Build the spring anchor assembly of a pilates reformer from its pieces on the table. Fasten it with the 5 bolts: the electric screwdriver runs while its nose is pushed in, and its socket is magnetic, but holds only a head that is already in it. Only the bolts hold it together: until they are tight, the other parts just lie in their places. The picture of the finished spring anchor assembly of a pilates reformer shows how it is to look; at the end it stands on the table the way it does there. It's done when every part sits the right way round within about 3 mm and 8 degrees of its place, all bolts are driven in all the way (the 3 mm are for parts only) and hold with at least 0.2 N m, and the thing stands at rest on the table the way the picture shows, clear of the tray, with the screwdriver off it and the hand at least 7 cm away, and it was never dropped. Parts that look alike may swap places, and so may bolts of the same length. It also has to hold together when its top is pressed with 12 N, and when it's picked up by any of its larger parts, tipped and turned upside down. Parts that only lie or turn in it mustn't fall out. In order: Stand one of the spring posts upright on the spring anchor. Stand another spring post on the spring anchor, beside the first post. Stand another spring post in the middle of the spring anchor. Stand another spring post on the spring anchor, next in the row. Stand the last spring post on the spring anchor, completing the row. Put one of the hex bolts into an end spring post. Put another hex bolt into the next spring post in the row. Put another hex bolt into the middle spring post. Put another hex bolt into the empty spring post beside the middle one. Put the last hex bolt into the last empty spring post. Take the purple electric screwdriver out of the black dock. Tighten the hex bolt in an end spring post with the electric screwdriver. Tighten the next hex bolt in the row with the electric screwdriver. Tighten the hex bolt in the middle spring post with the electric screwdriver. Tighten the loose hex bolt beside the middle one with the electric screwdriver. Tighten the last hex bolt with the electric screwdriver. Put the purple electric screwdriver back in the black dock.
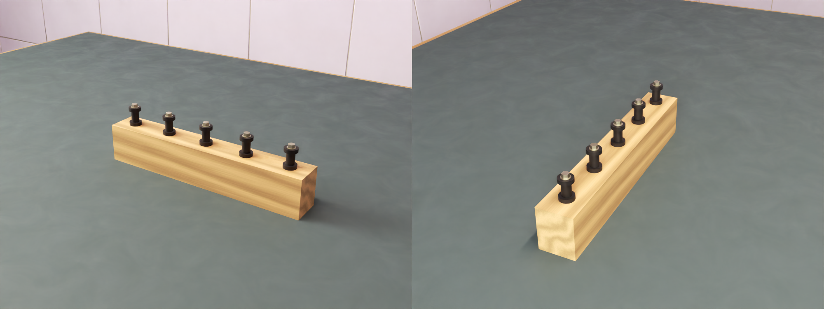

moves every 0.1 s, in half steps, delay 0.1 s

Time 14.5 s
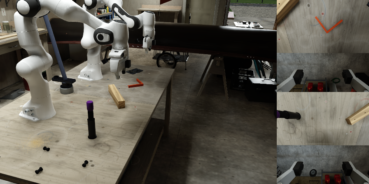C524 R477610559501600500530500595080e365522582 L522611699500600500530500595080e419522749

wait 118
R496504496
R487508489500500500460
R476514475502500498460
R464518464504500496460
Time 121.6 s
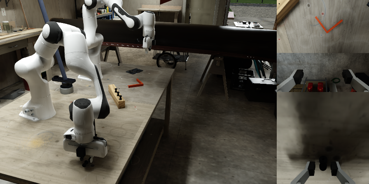C524 R441682469498600495597500475031e409554551 L522611699500600500530500595080e419522749

R500512500
R502510500
R502508500
hold
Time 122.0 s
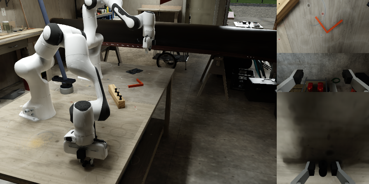C524 R441684469499600495597500475031e410555550 L522611699501600500530500595080e419522749

hold
R498500500500502500469
hold
hold
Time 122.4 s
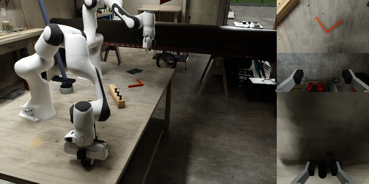C524 R441685469499600495597500474031e410556550 L522611699500600500530500595080e419522749

hold
hold
hold
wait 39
R500494500
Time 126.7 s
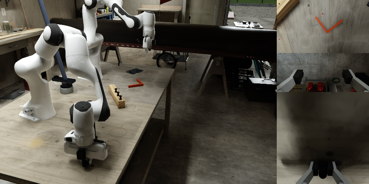C524 R441685469499600495597500474017e410556550 L522611699500600500530500595080e419522749

R502484500
R506476504
R515474511500498500500
R523474523502494504500
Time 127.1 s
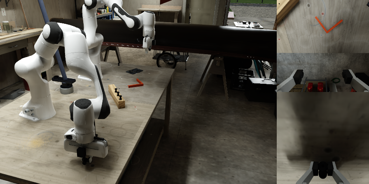C524 R442681469499600494597500474017e409554551 L522611699500600500530500595080e419522749

R532478534505488510500
R537482544505482514500
R535486548507476520500
R531486546507472522500
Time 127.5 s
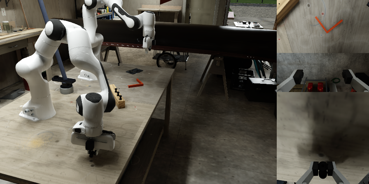C524 R449677478491600497599508485017e410551557 L522611699500600500530500595080e419522749

R523488541507472522500
R518490537507472522500
R516490533505472524500
R516492535503470524500
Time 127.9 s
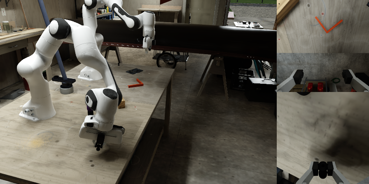C524 R454674486475597499597525507017e413551563 L522611699500600500530500595080e419522749

R516494537503470522500e516508533
R514494539501470520500
R514494537501470522500
R512492537499470522500
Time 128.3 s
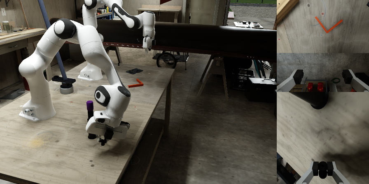C524 R457672494461592493587540529017e416553569 L522611699500600500530500595080e419522749

R512492537499470520500
R514490537497468520500
R512490537497468520500
R512492539497468518500
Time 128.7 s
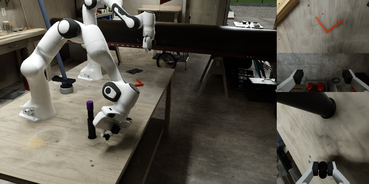C524 R460670503450584481570553548017e417553576 L522611699500600500530500595080e419522749

R510492537495468518500
R510492537495468518500
R512492537493468516500
R512492539493468514500
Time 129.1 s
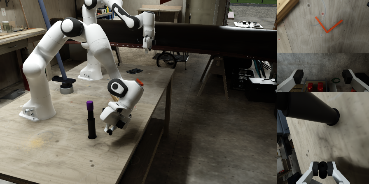C524 R462669511445576465549563561017e417553584 L522611699500600500530500595080e419522749

R509492544493466514500
R507492546493466514500
R509492544493466514500
R509492542493466514500
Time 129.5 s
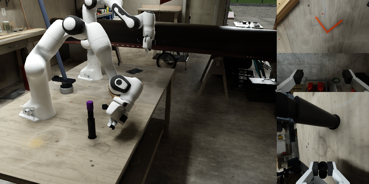C524 R464667520449568447525570567017e416551592 L522611699500600500530500595080e419522749

R509490544491468513500
R509490546491466513500
R509490548493466512500
R507490546493466510500
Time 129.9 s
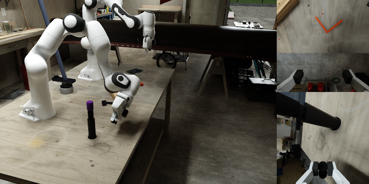C524 R466665530458559431500576565017e413550600 L522611699500600500530500595080e419522749

R507488546493466508500
R505490544491466509500
R507490546491464509500
R507492548493464510500
